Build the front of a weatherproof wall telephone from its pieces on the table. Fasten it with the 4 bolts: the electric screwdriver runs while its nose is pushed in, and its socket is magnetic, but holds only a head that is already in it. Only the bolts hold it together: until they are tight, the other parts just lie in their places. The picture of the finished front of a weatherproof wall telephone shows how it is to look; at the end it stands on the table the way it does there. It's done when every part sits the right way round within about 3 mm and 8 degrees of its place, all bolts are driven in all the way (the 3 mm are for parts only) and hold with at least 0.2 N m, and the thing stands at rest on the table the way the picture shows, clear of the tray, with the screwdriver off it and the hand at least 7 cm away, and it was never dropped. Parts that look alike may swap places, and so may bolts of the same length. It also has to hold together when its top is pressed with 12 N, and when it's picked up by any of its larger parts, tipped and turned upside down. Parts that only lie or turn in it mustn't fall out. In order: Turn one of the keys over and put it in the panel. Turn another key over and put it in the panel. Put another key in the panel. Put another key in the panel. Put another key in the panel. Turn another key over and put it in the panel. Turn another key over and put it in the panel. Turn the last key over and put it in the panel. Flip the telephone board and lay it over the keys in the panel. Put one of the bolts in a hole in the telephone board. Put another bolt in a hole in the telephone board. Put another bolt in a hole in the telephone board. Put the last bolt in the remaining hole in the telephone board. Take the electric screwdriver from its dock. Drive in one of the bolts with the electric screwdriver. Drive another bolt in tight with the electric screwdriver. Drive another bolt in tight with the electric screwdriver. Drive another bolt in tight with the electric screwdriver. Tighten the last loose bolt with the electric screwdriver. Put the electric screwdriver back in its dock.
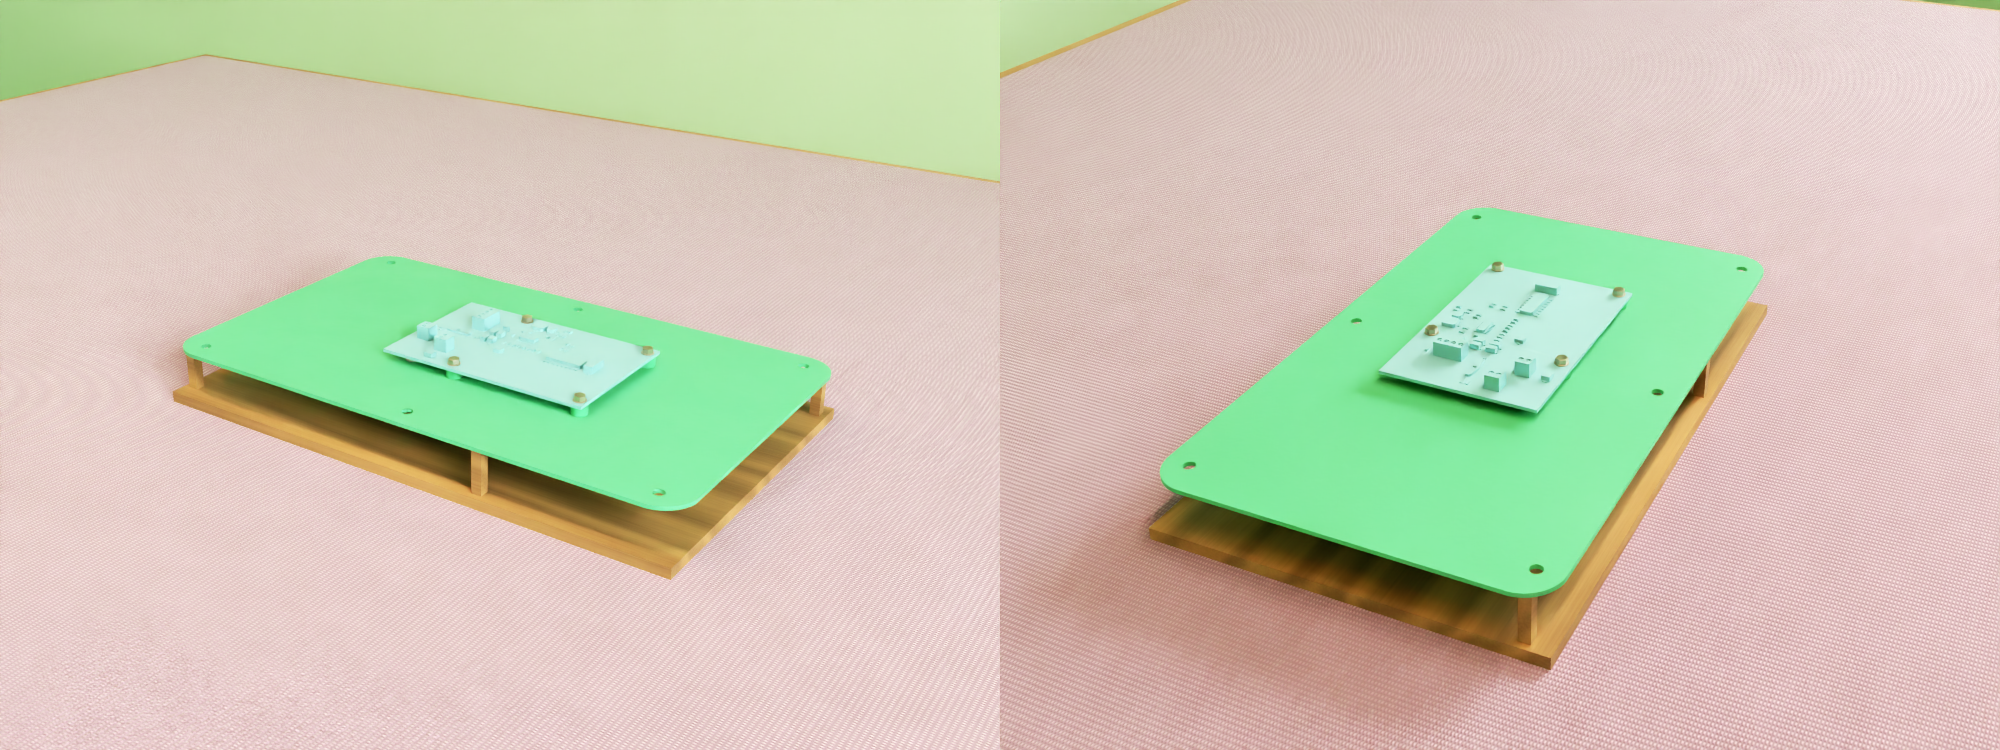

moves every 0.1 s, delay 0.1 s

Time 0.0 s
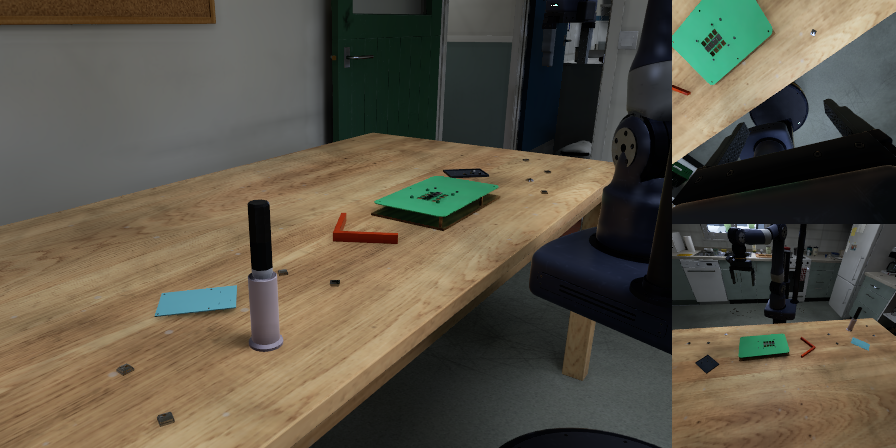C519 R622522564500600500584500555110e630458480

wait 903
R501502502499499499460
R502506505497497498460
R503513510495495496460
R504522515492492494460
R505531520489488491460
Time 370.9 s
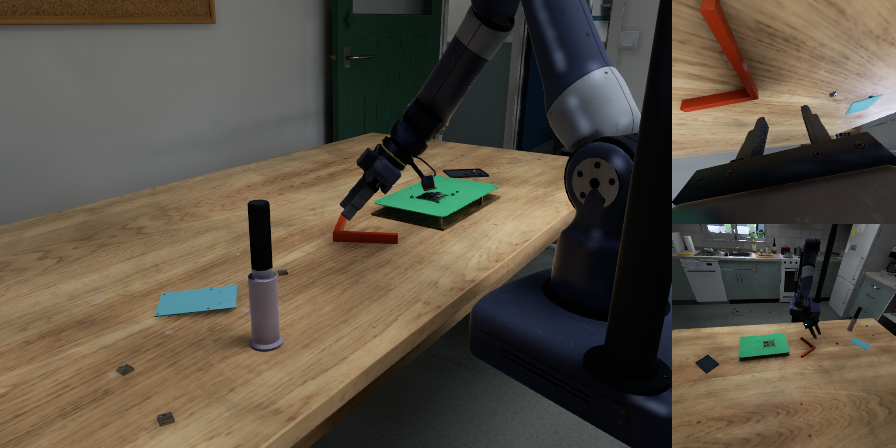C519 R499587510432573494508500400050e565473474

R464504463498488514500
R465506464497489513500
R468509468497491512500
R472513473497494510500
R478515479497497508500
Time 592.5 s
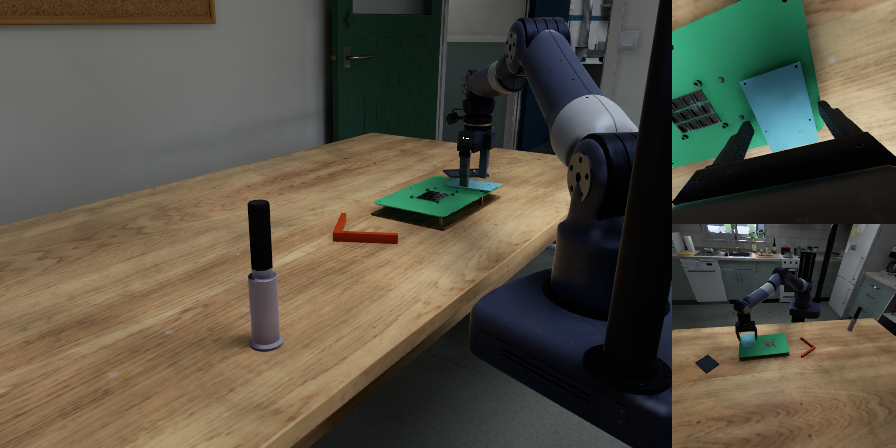C519 R586592595500600500565500576094e589510514

R503487496500528500500
R503490495499534499500
R503493495497536499500
R503496495496535499500
R503498495495534499500
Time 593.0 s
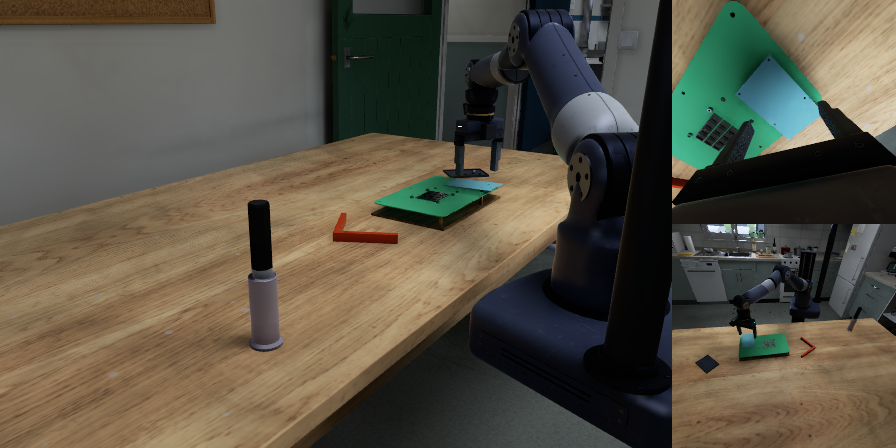C519 R587587594501600497596500528094e590509513

R502498496495532499500
R502499496494531500500
R502500496494530501500
R503500497495530502500
R503499497495531502500
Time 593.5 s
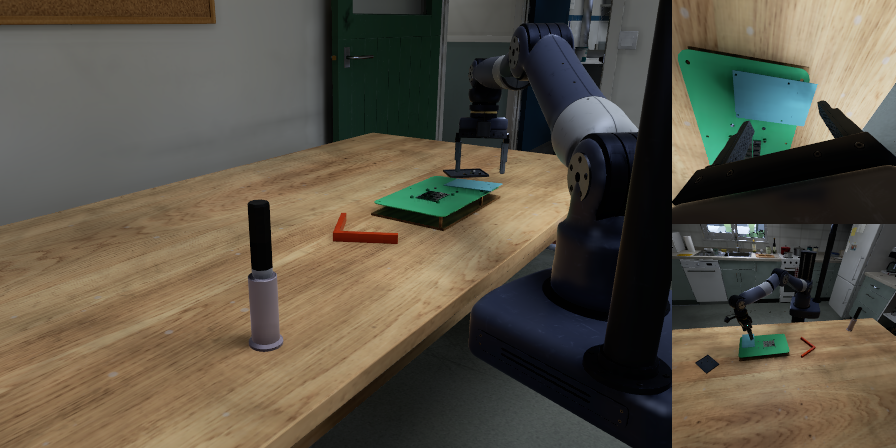C519 R589587592496599487595500469094e592514516

R503498497495531503500
R502499497495531503500
R503499497496531504500
R503499498496530505500
R503498498497531505500
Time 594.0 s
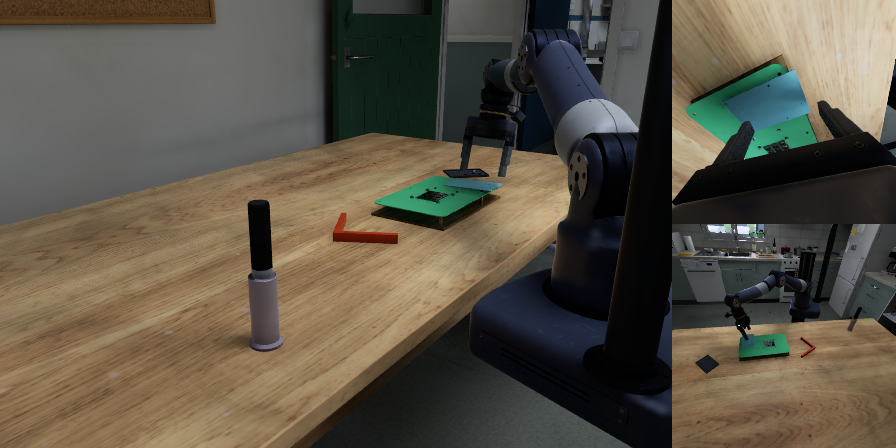C519 R590587591481597485561500421094e598515516

R503498497498531505500
R503497497498530505500
R504499498499530505500
R503499498500531506500
R503498497500531506500
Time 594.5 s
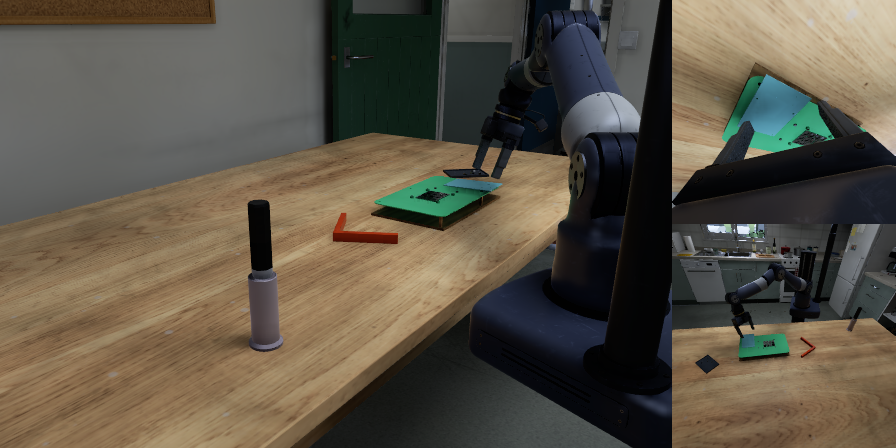C519 R592587590467594495513500401094e602507512

R504499497500531505500
R504499497501530506500
R504499497503528507500
R504500497505525509500
R503500497508519514500
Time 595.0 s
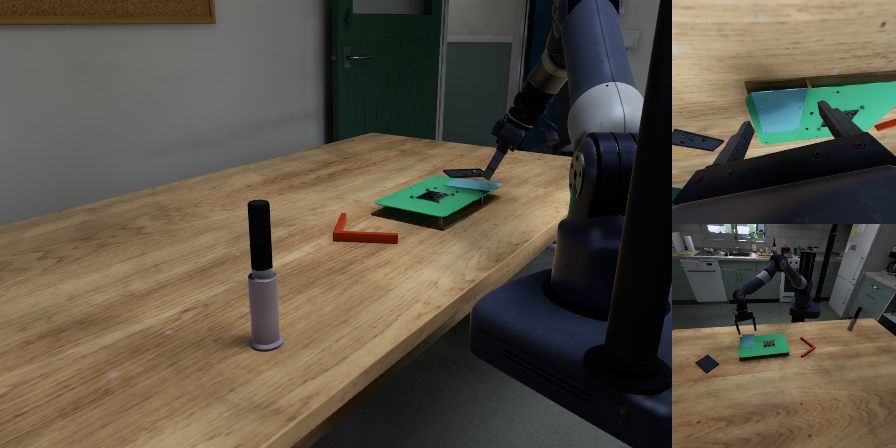C519 R594587589459589522452500412094e605492502

R504500497511512517500
R504500498514506520500
R503501499517502523500
R503501499519501525500
R502500498519500525500
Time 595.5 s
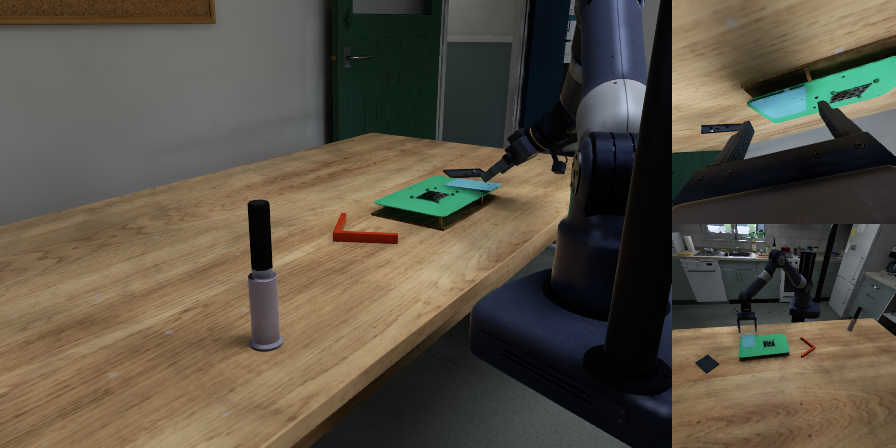C519 R595588588437560549438500421094e616495501

R502500498517500523500
R502500499515500519500
R501500499511500514500
R500501498507500509500
R499500498504500505500
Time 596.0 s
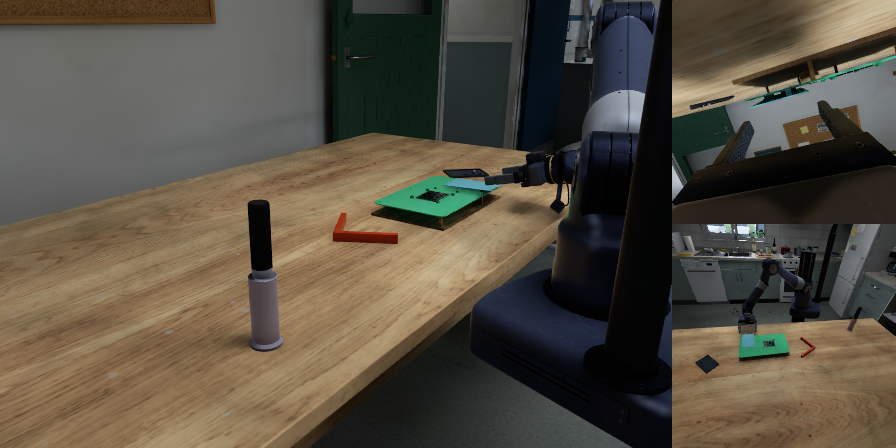C519 R597589587423521561438500422094e623507507

hold
hold
hold
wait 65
R500500500500500500503
R500503500
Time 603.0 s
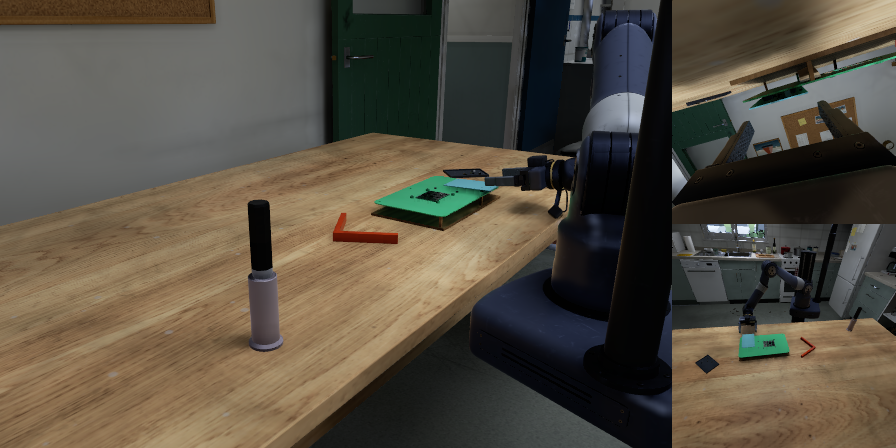C519 R596589587423517561438500422095e624508507

R500506501500499500495
R500508500
R500510499
R500509499
R499505500
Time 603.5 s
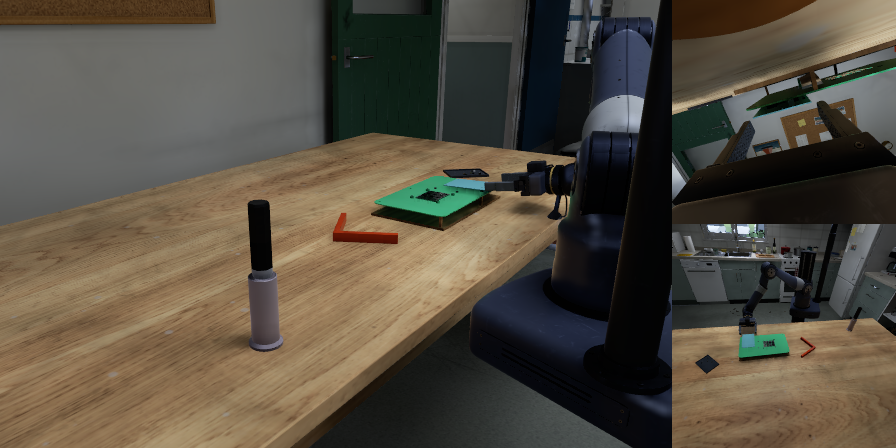C519 R597593587422517560439500421092e624512509

R499502499
hold
R500500499
hold
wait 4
R500499499500500500494
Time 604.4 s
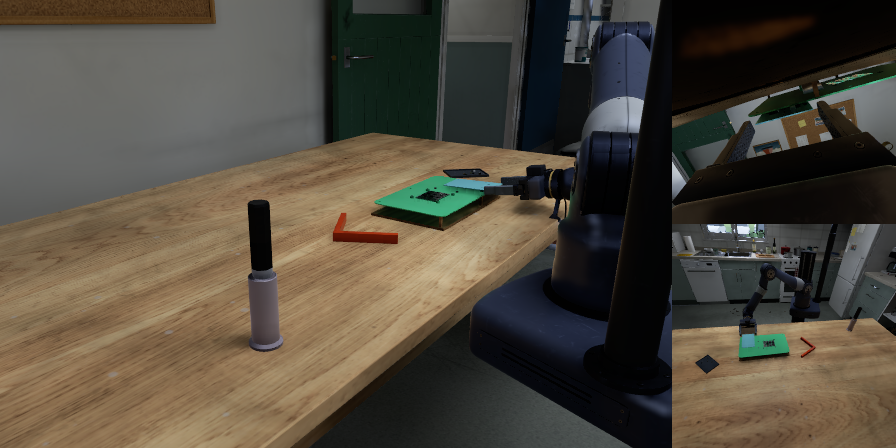C519 R596594587422517561439500421092e624513509

hold
R500499499500500500494
R500499500500500500494
R500499500500500500494
R499500499500500500494
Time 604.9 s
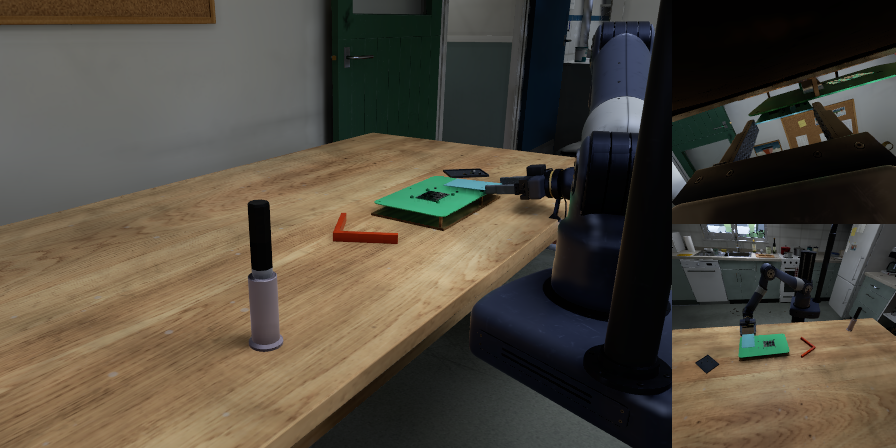C519 R596594587422518560439500421079e624513509

hold
R500500499500500500494
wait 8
R500499499
R499497498
R499494498
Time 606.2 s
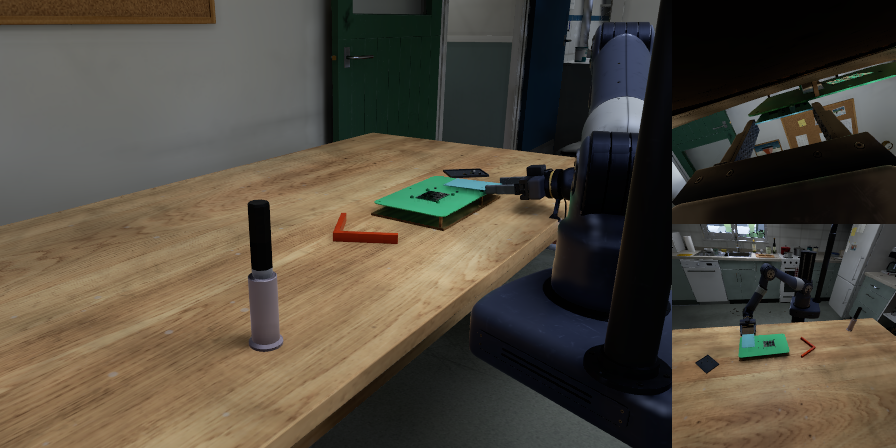C519 R596594587422517561438500421079e624512509

R499490499
R500485499
R499478499500500500500
R499470499
R499461499
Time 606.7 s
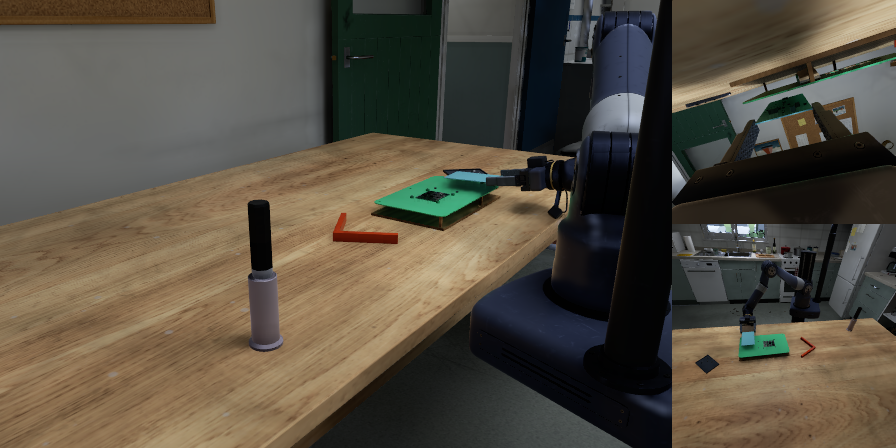C519 R596586587423518561438499421079e623505506

R500456498500500499500
R500455498502499498500
R500459499507498494500
R499469501513497489500
R499479501519495483500
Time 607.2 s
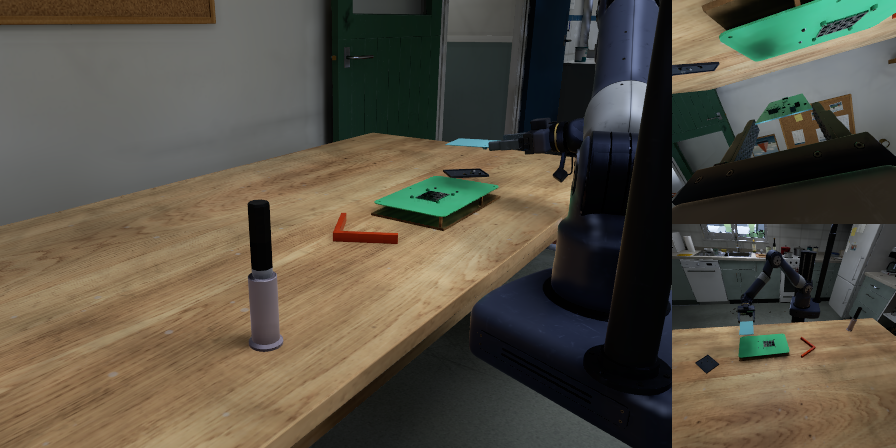C519 R596566587423519561439506421079e620492498

R498490501525492478500
R498496500529491475500
R498499500530490474500
R498500499530490473500
R498500499530489473500
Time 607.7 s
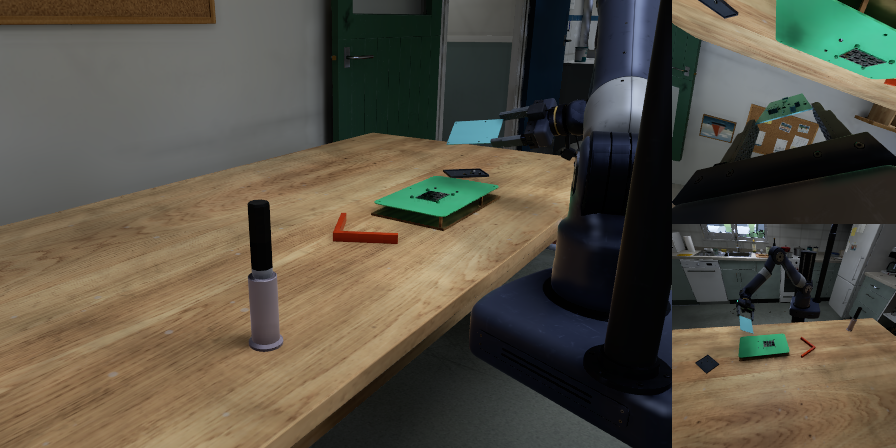C519 R595560587423525559471568433079e617488495

R499500499530488473500
R499500499531488473500
R499500499530488474500
R499500500530487473500
R499500500530486473500
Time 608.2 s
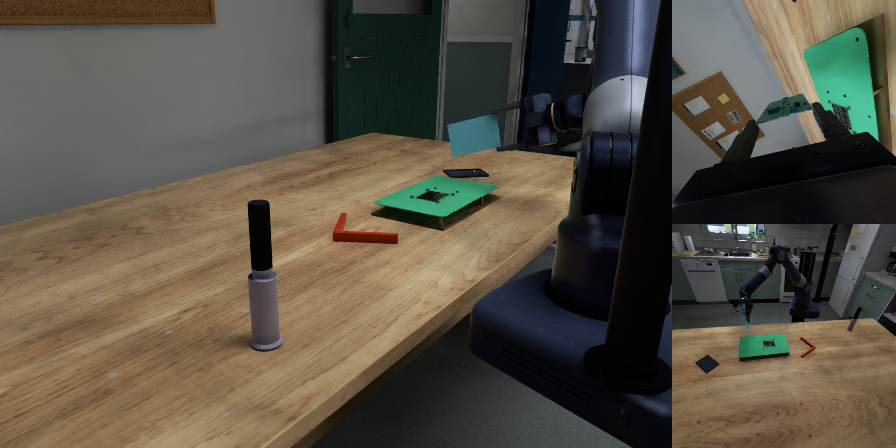C519 R595560587425532558526595481079e616486494

R499501500530485474500
R499501500529485474500
R499501501530485473500
R499500501530485474500
R500500501529484474500
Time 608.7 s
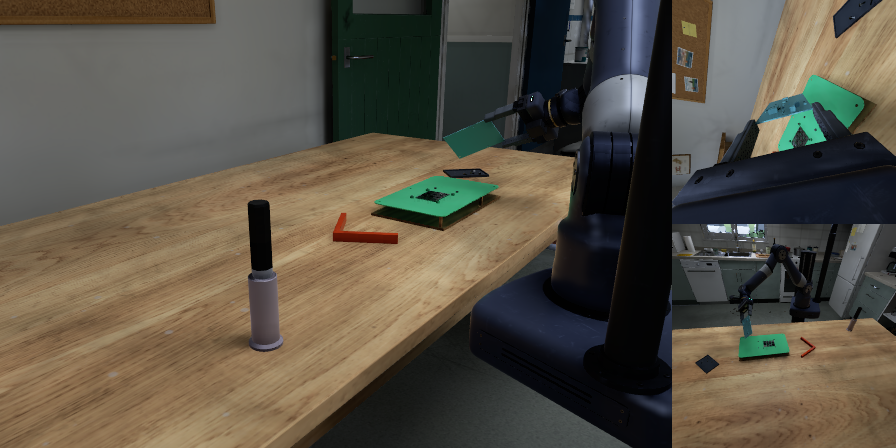C519 R594561588427538557564568536079e615485493

R499502501528484475500
R499508502525485478500
R499516502520488483500
R500524501514492488500
R500530499508495492500
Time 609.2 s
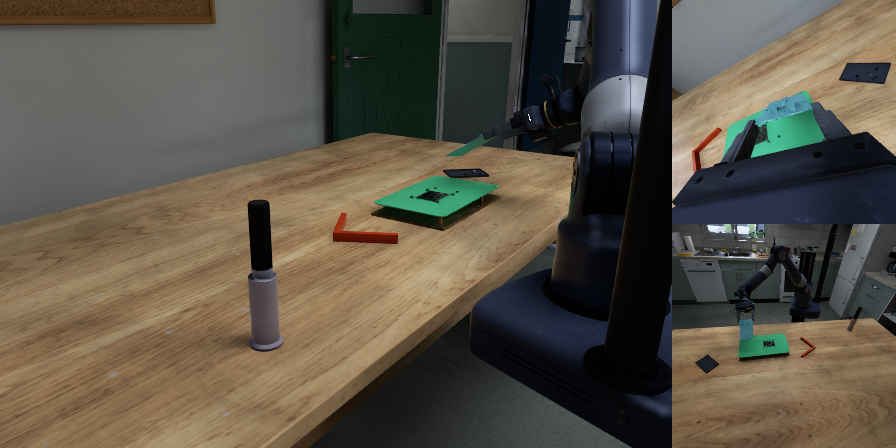C519 R594565589429543556566511575079e614486494

R500531498
R500526498501500499500
R500518499
R501510499
R501507498500500499500
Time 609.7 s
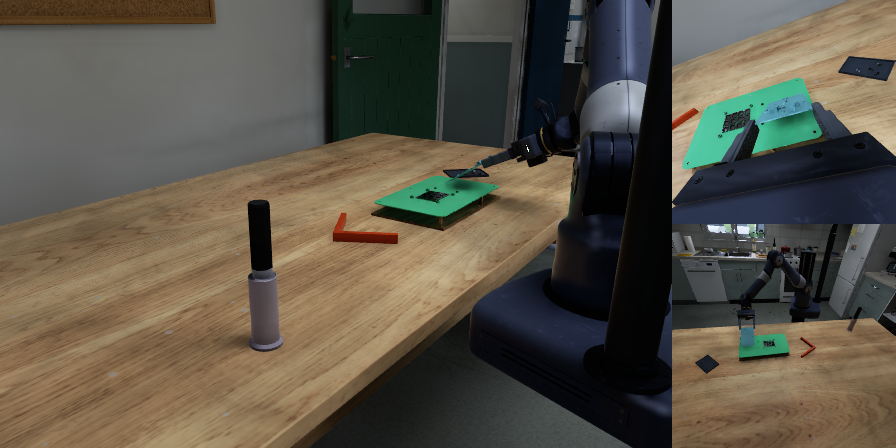C519 R594580589430545556563500578079e616494500

R503508497499500498500
R505513496498500498500
R506519495498500497500
R507523495497500496500
R506523495497500496500
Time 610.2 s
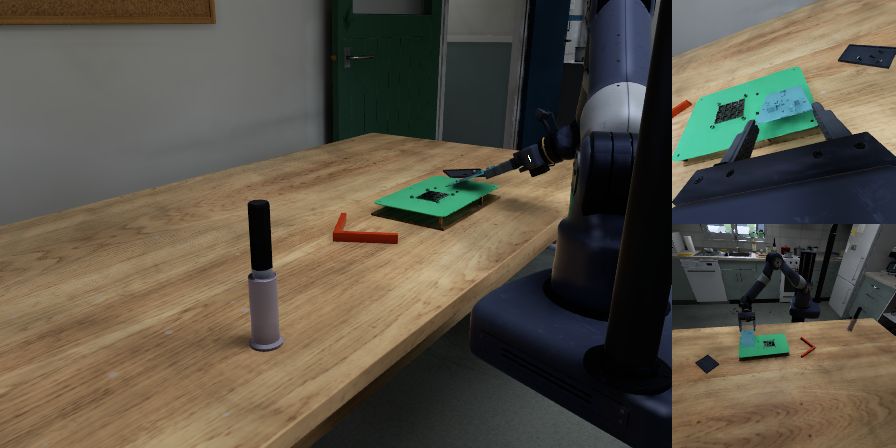C519 R596588587432549555562500578079e618497502

R505519496498500497500
R503514497498500497500
R501508499
R499504499499500499500
R499502499
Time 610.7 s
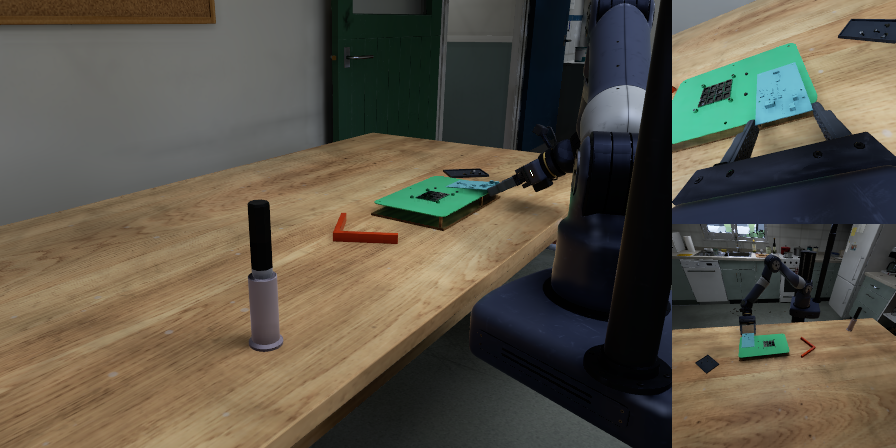C519 R598596586434553553562500578079e619500504

hold
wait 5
R500500499
R500501499
R500502499
R500502499
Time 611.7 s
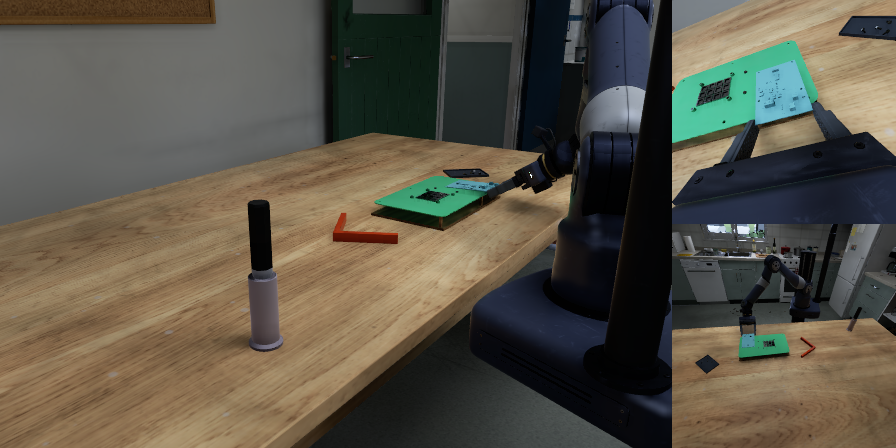C519 R598597586434554553562500578079e619500504

R500501499
R500501500
R499502500
R499502500
R500502499
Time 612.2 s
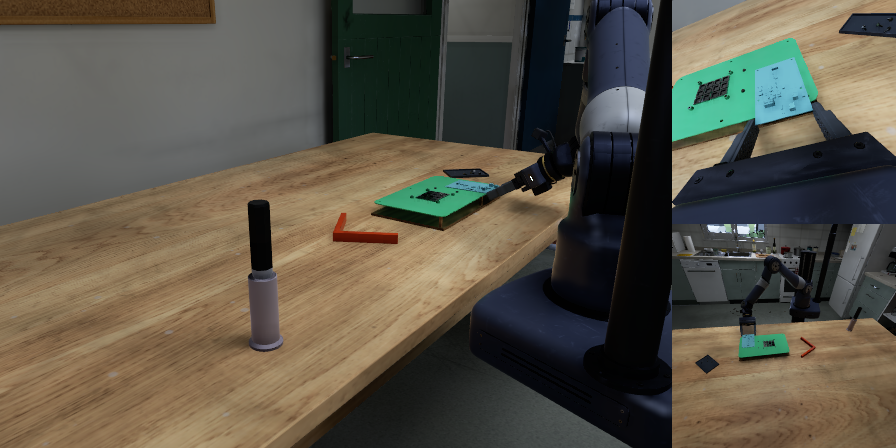C519 R598598586434554553562500578079e619501505

R500499499
hold
hold
hold
hold
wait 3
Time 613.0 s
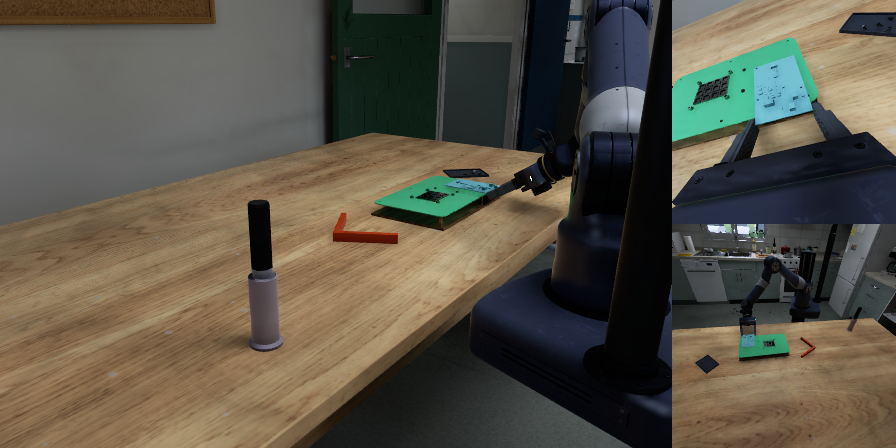C519 R598598586434554552562500578079e619501505

R500499499501500500515
hold
hold
hold
hold
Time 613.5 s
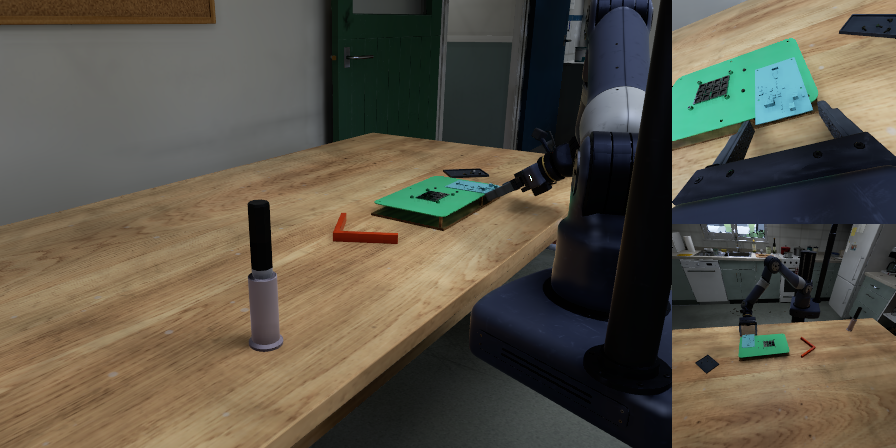C519 R598598586434554553562500578094e619501505

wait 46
R500497499
R500493500499500499500
R500488500496500496500
R499483500493500491508
R498477500489499485500
R496473500485499481500
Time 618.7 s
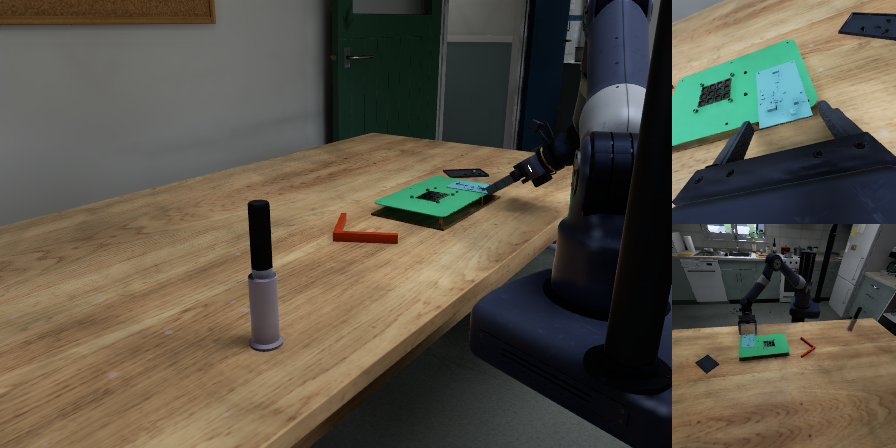C519 R598592586440564548562500578102e614493501

R495472502483500477500
R494476505481500474500
R490482508480500474500
R487489510481500474500
R485500511484501477500
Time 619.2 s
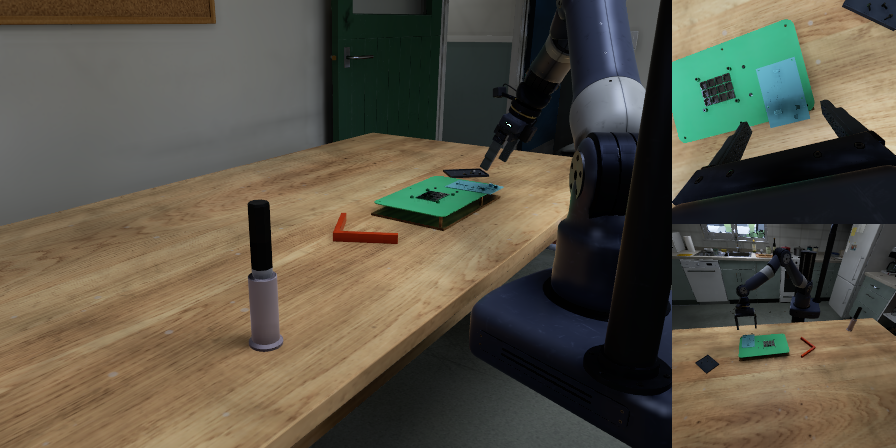C519 R594580589470593522562501579102e602489500

R485510511487501482500
R488517508491500488500
R491519505494500492500
R495516503
R497512501
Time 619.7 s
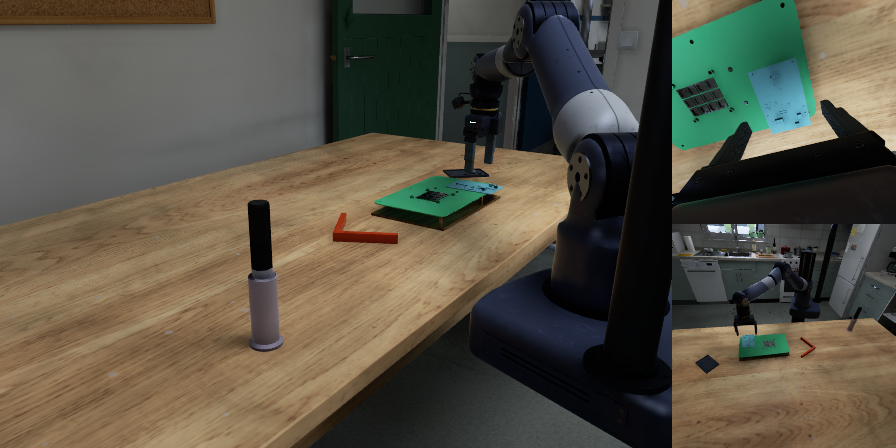C519 R587586594500600500562500578102e590507513

R499505500
hold
hold
hold
hold
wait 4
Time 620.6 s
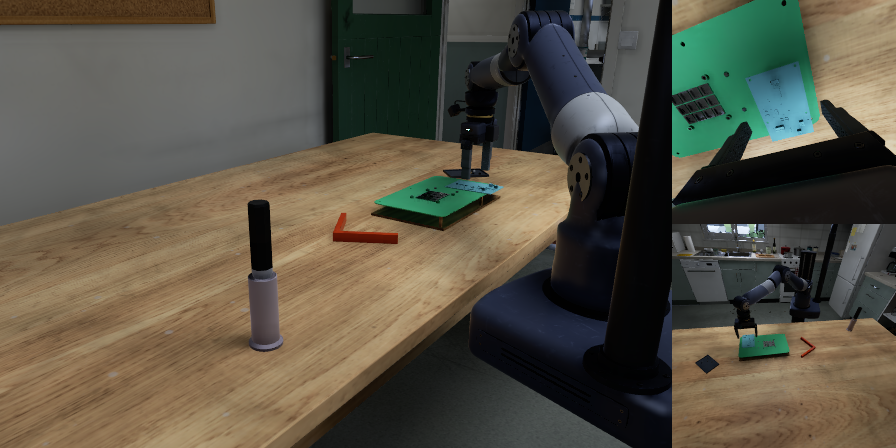C519 R587589595500600500562500578102e590508513

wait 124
R500500499500500500488
R499503500
R497507501
R496512502
R497515502
R498512501
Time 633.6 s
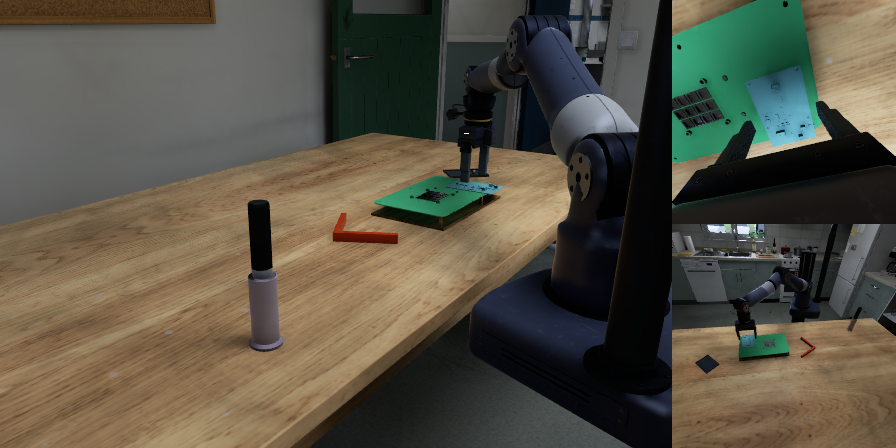C519 R585593596500600500562500578090e589512515

R499506500
hold
hold
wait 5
R500500499
hold
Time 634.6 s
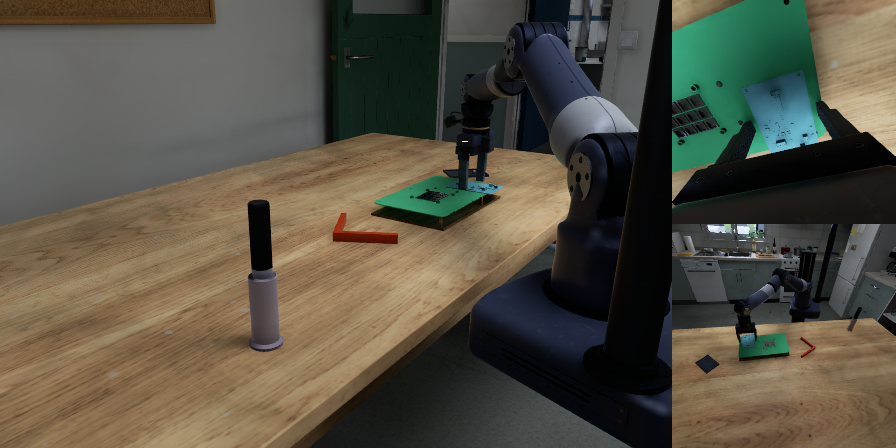C519 R585596596500600500562500578090e589513515

R500501499
R501502500
R501502500
R500501499
R500501499
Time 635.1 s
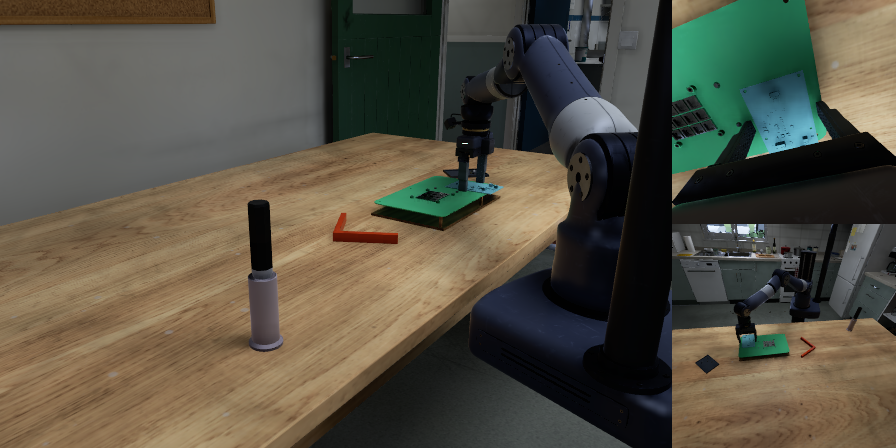C519 R585597596500600500562500578090e589513516

R500499499
hold
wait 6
R500499499500500500496
hold
R500499499500500500496
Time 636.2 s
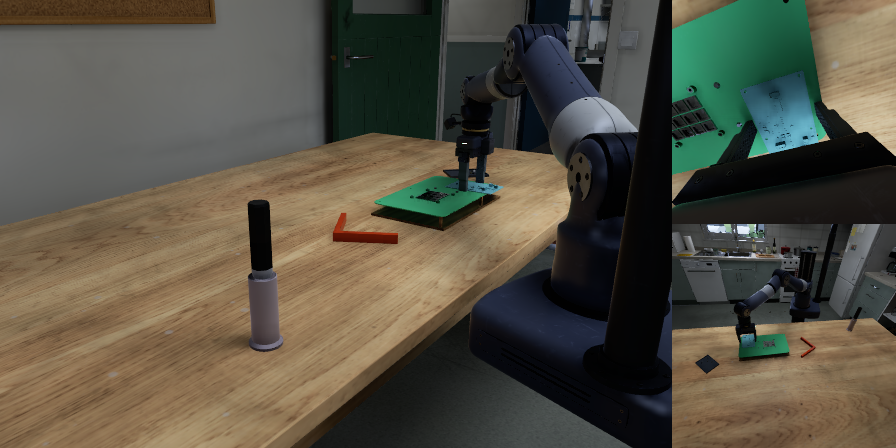C519 R585597596500600500562500578086e589513516

hold
R500499499500500500496
hold
R500499499500500500496
hold
R500499499500500500496
hold
hold
hold
R501499499
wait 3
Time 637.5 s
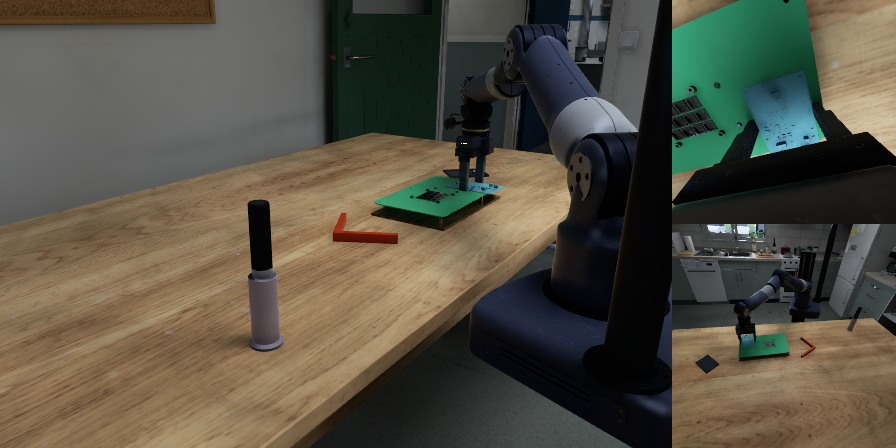C519 R585597596500600500562500578079e589514516

hold
R500498499
R500496499
R498491497501495500500
R495486495501489500500
R490484491500479500500
R485485487499468500500
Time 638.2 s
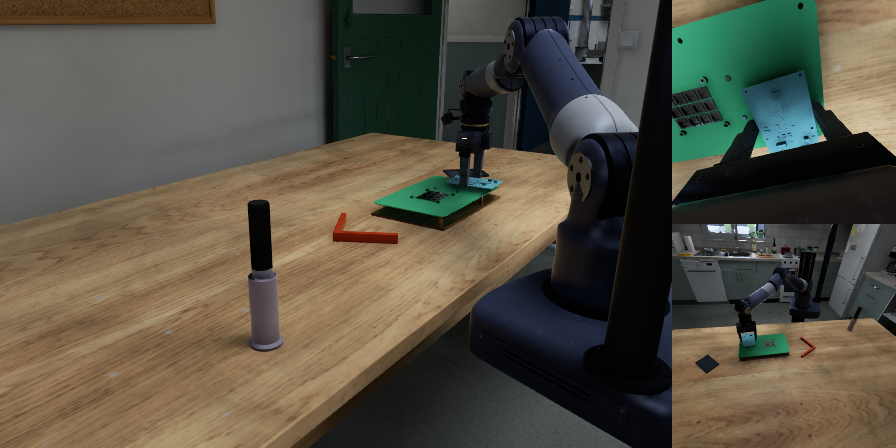C519 R583592595500600500547499588079e588509513

R481490484500459500500
R478494483500452500500
R476497482500448500500
R476499482500448500500
R476501480500453500500
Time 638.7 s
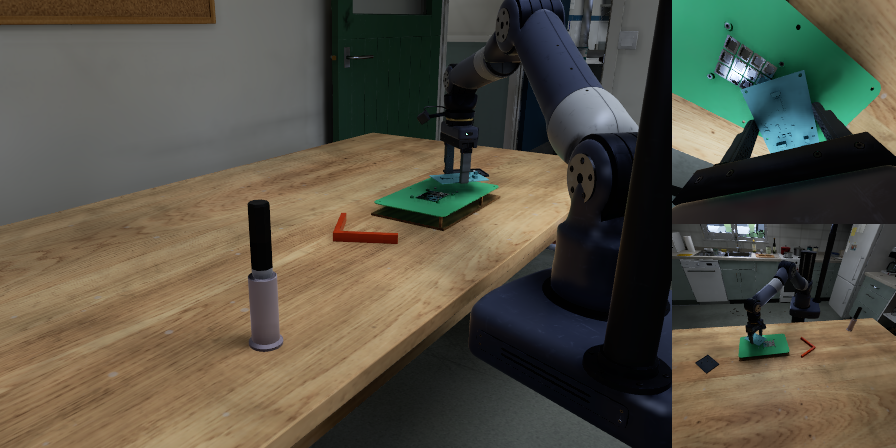C519 R570589586500600500461500592079e582500508

R477502479500460500500
R480504482500470501500
R483507487499481501500
R489507491499490500500
R494506495
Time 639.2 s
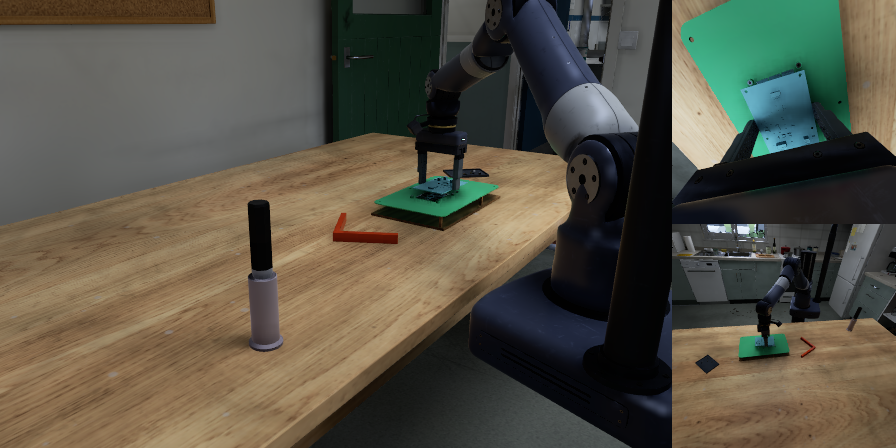C519 R560593578500600499422500562079e577497505

R498503498
hold
hold
R500499499501500500500
hold
hold
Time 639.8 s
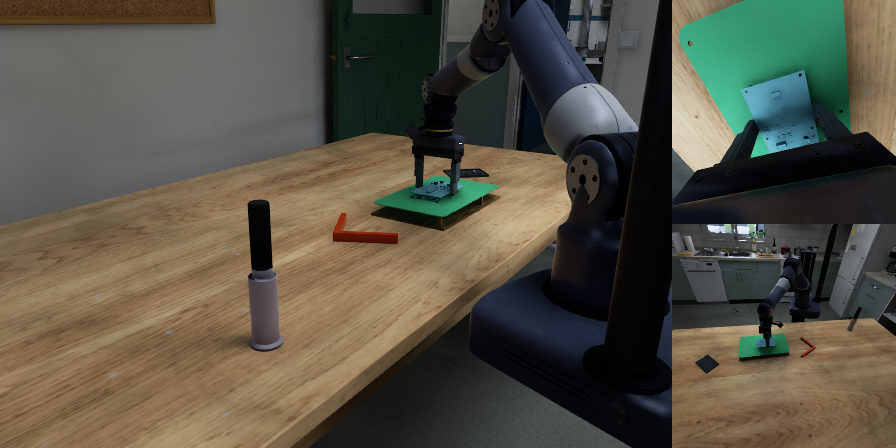C519 R559594578500600500421500562079e576496504

hold
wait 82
R501501500
R500502501
R500503500
R500503499
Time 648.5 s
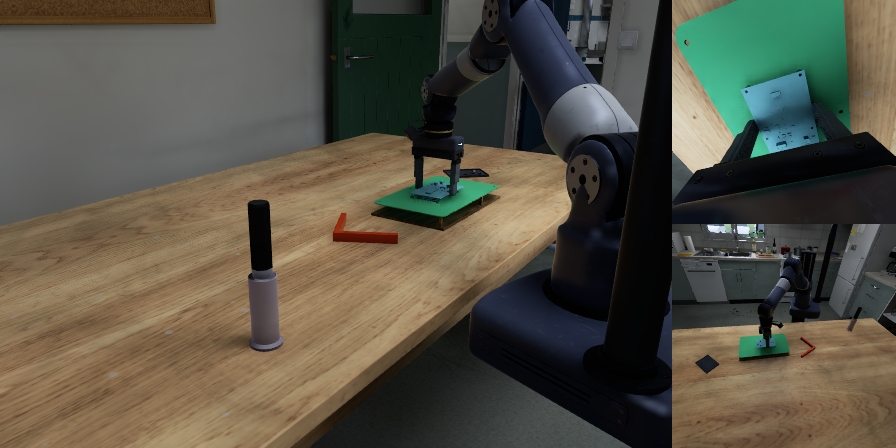C519 R559595578500600500421500562079e576497505

hold
hold
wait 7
R500501499500499500500
R499502500
hold
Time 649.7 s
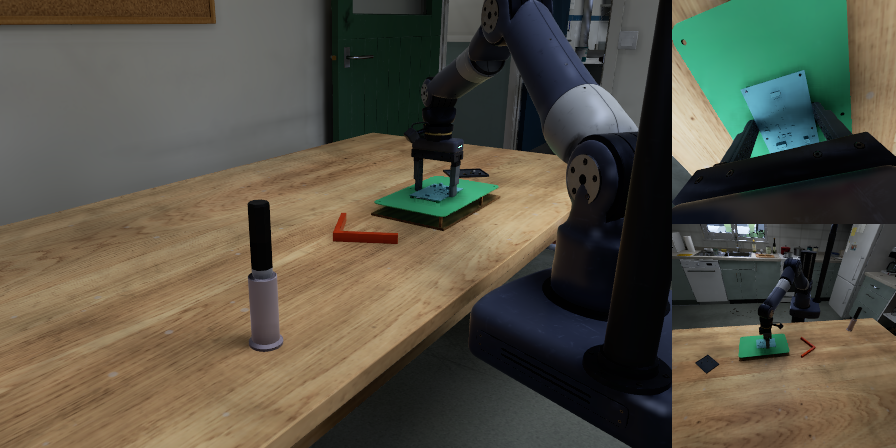C519 R559596578500600500421500561079e576498505

R500499499
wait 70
R500499500500500500514
R500499500500500500511
hold
hold
